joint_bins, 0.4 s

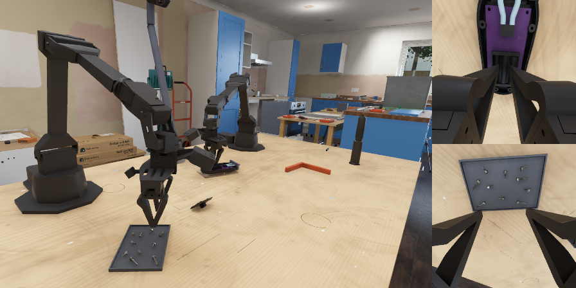R joints 9 12 104 0 65 -37, 447 -412 76, 0 -1 -100, -72 70 -1, 62. L joints 71 33 76 -2 74 -39, 226 10 46, 2 5 -100, 94 -35 0, 15. Camera 836 -689 337, -64 74 -23, 75 66 4

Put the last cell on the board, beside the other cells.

128 128 128 128 128 128 238 128 125 126 129 133 127 83
